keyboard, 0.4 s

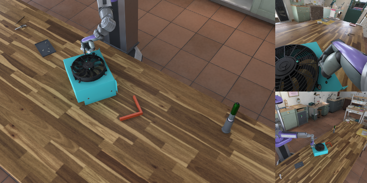R -303 1189 1257, -16 87 -46, -94 1 34, 0, tips 21 45 80, 18 50 119, 6 36 87, -9 31 78, -20 32 71. Base. Camera 1344, 0 77 63, 100 0 0

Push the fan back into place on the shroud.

> a2 s2
